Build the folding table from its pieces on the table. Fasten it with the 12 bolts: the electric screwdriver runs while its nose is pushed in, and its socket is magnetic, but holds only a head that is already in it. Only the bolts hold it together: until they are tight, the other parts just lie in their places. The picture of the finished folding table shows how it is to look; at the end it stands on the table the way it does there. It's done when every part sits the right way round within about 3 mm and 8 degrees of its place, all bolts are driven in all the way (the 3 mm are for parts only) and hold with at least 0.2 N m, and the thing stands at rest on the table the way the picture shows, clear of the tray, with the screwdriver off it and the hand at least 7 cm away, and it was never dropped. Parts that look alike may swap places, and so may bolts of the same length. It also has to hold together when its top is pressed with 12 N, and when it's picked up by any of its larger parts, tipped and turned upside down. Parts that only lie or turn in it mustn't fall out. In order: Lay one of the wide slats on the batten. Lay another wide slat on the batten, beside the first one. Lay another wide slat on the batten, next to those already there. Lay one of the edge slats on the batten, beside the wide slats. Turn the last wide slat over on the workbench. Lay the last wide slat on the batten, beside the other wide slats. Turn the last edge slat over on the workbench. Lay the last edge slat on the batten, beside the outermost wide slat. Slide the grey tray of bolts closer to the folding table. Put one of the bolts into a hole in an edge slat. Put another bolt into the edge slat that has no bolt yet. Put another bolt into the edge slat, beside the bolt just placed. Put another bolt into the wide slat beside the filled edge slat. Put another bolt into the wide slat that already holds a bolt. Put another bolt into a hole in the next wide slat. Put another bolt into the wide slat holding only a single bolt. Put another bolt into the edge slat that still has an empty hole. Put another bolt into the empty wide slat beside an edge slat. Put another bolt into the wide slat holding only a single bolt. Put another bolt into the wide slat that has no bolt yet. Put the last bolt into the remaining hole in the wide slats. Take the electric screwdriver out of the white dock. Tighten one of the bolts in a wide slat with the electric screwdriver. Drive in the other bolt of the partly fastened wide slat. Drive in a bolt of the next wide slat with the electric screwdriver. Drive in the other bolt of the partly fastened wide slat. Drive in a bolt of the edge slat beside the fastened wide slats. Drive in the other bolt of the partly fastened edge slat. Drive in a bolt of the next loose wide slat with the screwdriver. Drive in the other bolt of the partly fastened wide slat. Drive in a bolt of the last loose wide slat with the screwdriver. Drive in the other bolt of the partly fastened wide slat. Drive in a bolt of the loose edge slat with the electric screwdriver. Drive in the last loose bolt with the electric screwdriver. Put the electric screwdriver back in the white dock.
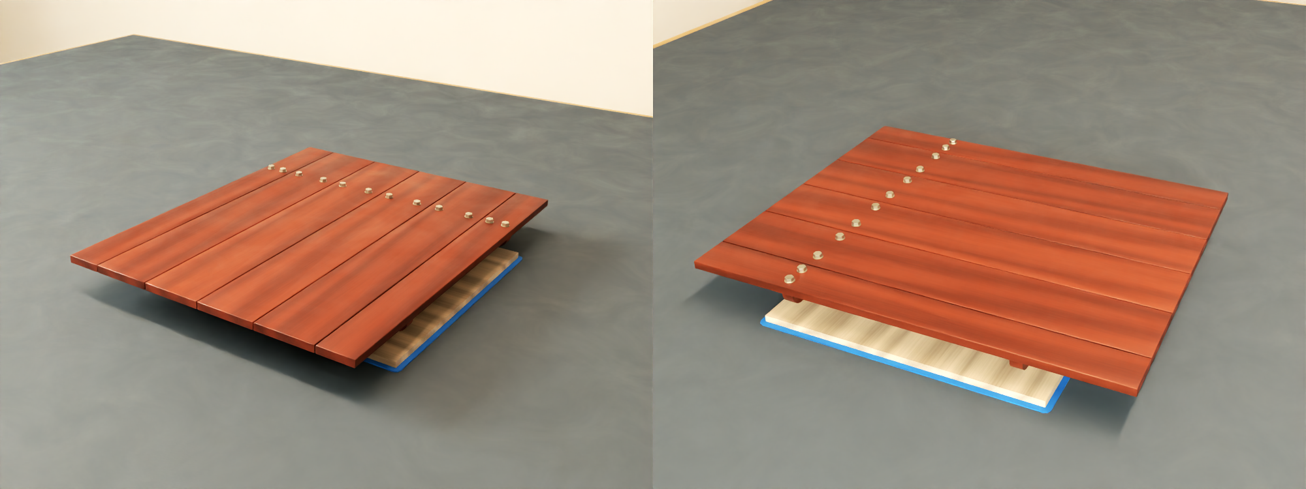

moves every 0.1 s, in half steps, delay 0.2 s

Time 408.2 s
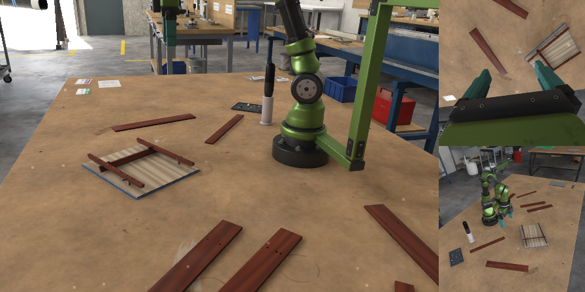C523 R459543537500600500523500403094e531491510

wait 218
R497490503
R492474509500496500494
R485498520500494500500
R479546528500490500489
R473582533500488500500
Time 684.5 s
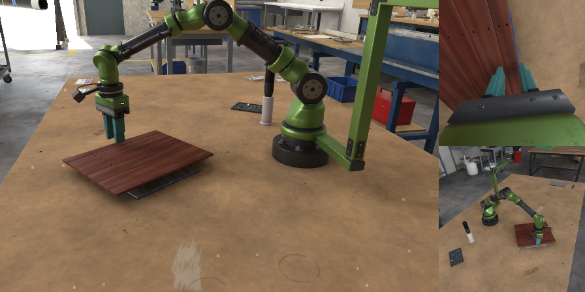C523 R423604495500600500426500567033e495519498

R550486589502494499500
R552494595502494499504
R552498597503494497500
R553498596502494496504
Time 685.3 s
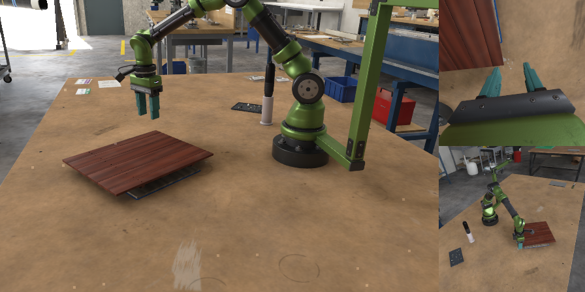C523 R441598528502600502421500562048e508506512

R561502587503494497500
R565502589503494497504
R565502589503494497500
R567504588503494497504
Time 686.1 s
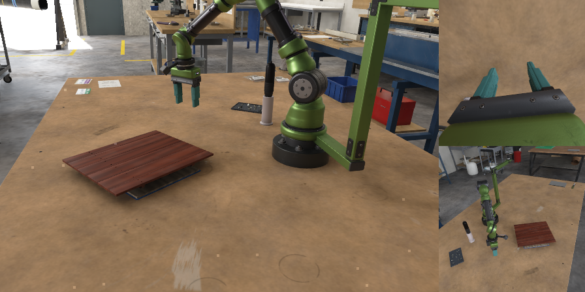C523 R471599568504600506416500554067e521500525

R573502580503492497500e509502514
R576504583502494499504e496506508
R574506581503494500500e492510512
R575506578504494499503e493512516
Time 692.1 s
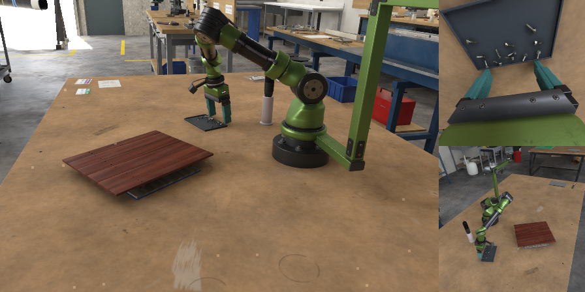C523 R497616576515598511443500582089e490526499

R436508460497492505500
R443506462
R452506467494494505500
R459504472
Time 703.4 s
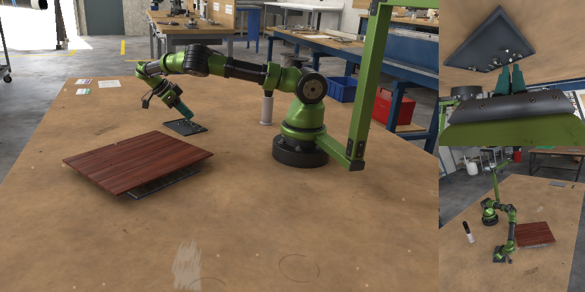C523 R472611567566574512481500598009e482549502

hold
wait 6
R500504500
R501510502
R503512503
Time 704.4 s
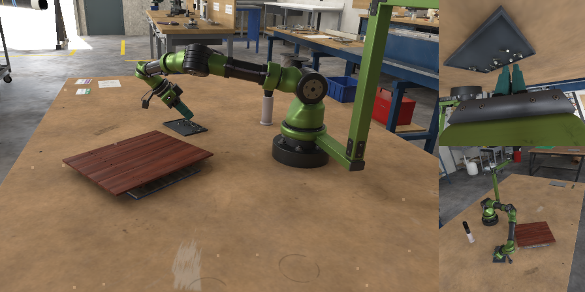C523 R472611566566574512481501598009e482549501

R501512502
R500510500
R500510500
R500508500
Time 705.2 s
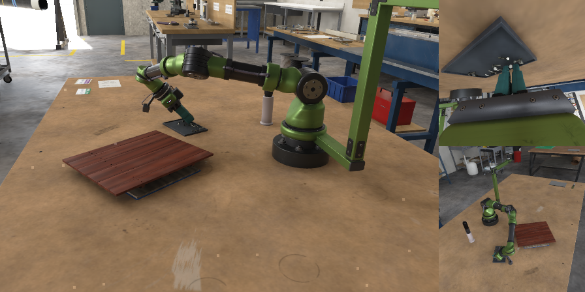C523 R472615567566574513481500598009e482551502

hold
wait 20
R500502500
R495486494498498504500
R486468483498492507500
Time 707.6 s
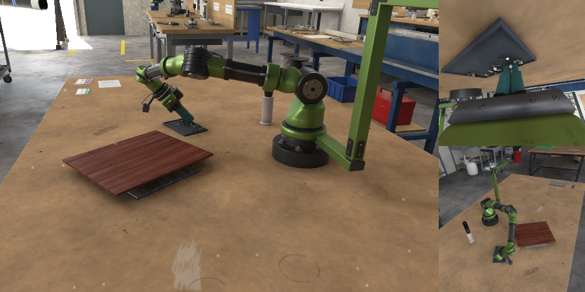C523 R472615567566574513481500598006e482551502

R467458463497482515500
R446464444493472524500e518450434
R436470431490464529500
R436476428486462530500
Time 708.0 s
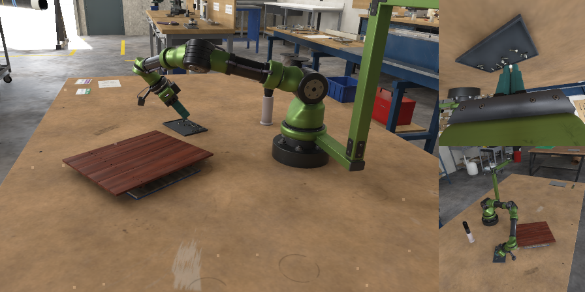C523 R467608561558580517471500596006e483545497

R436480426483464530500
R434486422482464528500
R433492418482464525500
R434494417481464524500
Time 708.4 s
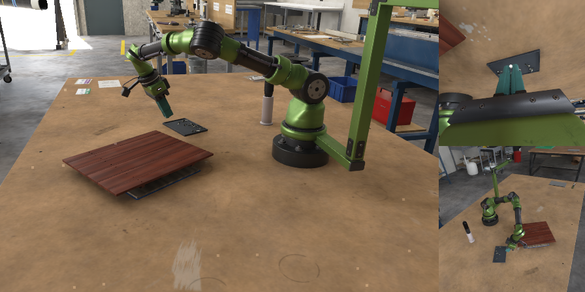C523 R453603545533592520446501584006e489533484

R434498420478466523500
R435500421479468522500
R437502423480468519500
R438502421477470516500
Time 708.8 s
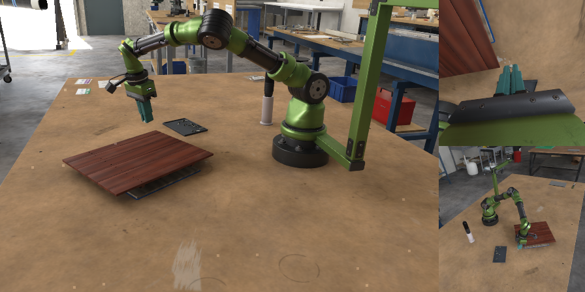C523 R440603530514598513428501569006e494526479

R441500419476470515500
R443498415477472513500
R442500413477472513500
R442502413478472511500
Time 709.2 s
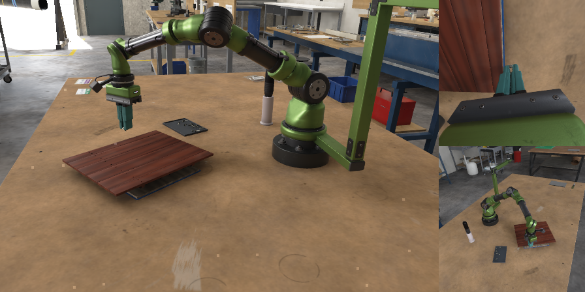C523 R427603512500600498413501550006e494525480

R446502418476474509500
R451504424478476508500
R463510445484482506500
R478518467490488503500
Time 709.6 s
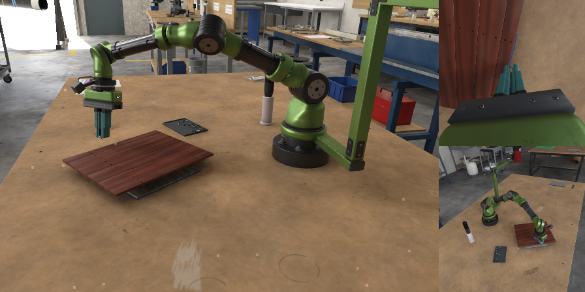C523 R413603491494598479404500529006e491530483

R489514486
R496506495
hold
hold
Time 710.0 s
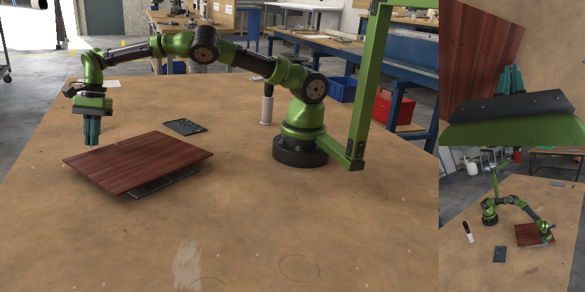C523 R408605485494596472402500521006e487536486

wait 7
R499502498
R499504493
R500506490
R500506490
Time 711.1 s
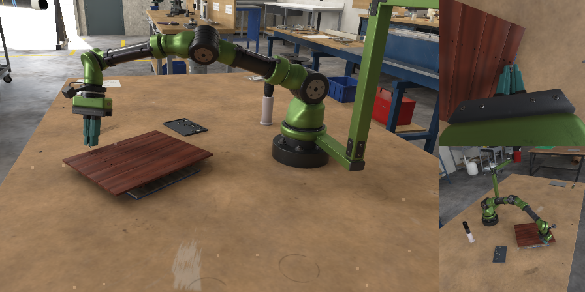C523 R408606485494596472402500522006e487536486

R499506493
R500506497
R500504500
R500502500
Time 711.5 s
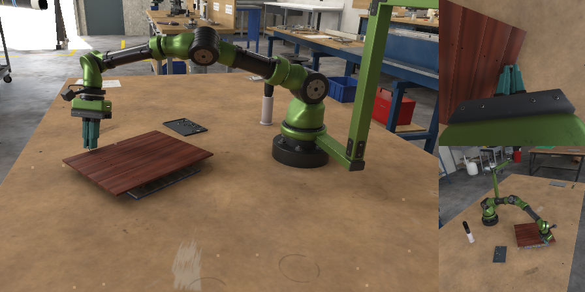C523 R408607483494596472402500521006e487537485

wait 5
R500504497
R499504496
R499504493
R498504491
hold
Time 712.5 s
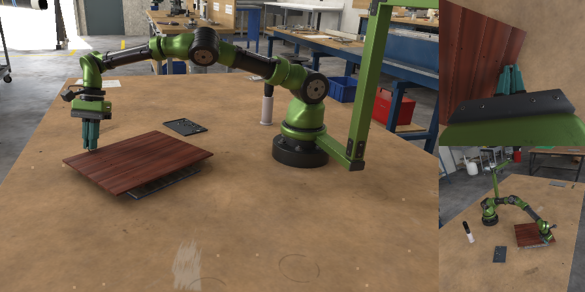C523 R408607482494596472402500522006e487537485

R499502496
R500502497
R499502498
R501502502
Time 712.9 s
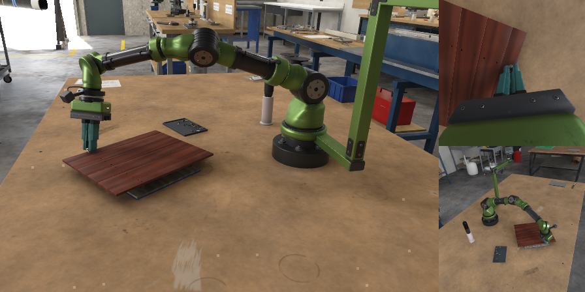C523 R408608482494596473402500522006e487537485

hold
R503502503
hold
hold
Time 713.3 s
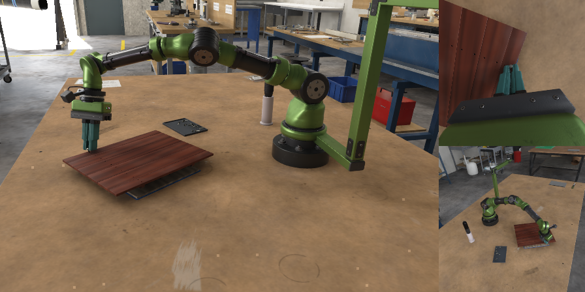C523 R408608482494596472402500522006e487537485

hold
hold
hold
R503502503
R503502503502500499515
R503502503502500499505
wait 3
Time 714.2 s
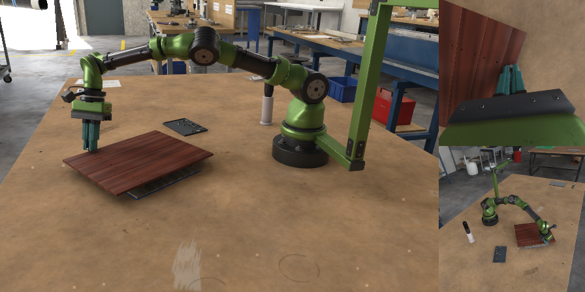C523 R408608482493596472402499522012e487537485

hold
hold
R500494500
R500488500
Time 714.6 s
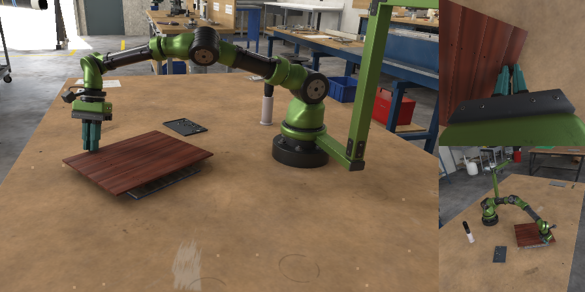C523 R409608482494596472402500522011e487537485

R498482504e502498499
R499482508
R503486510
R503488510
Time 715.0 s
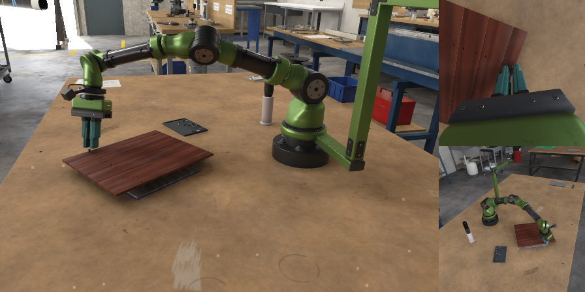C523 R409606483494596472402500522011e487536485

R501492507
hold
R501500502
hold
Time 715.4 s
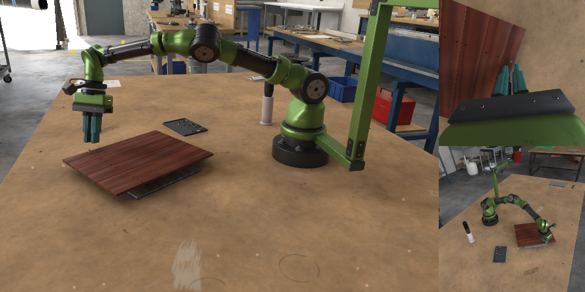C523 R409603485494596472402500522011e488535485

hold
hold
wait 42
R506496513503488500500
R517490533509472498500
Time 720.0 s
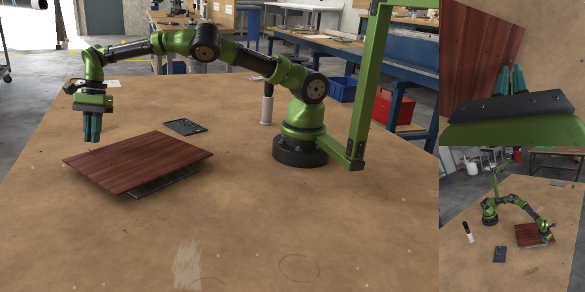C523 R409603485494596472402500522011e488535485

R530488553514452499500
R543494568520436499500
R548498577524430504500
R549498579524426507500
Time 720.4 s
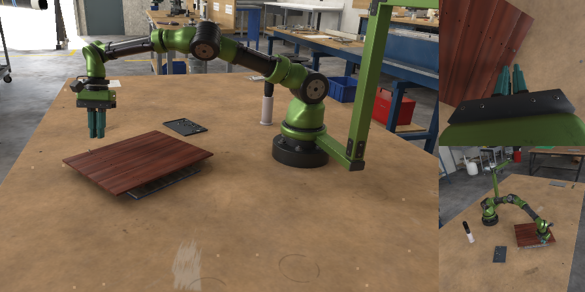C523 R413602491499597478400499501011e488533487

R549496579522424508500
R546496578522424511500
R544500575520426515500
R540504571516426516500e541446515
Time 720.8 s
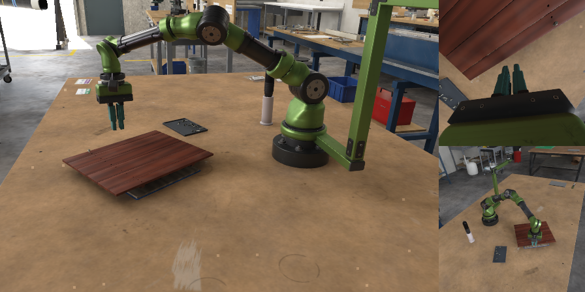C523 R423601509502600495414499449011e494523488

R536506569512424518500
R531504573511424520500
R530504571507426521500
R529504567504426520500
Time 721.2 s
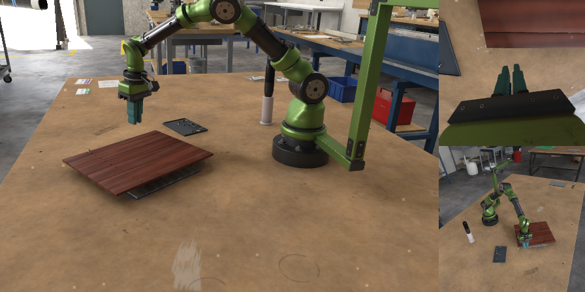C523 R432602524488599505455499411011e502511492

R531504563502424522500
R533504559498424523500
R533508556494424521500
R536510556491424520500
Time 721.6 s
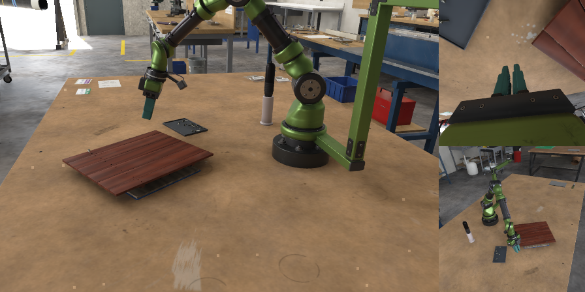C523 R438603537473596499502499400011e511503510

R540512552488424520500e521528594
R545512548485424520500e504538577
R546514543483424517500e484552562
R543512540481424515500e473564556
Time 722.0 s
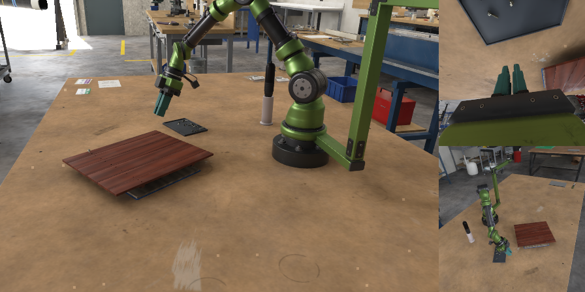C523 R446605551465590472562499421011e517506531

R541512534479428512500
R539514532478432508500e480582561
R533520525483448504500
R520528512488468502500e503556544
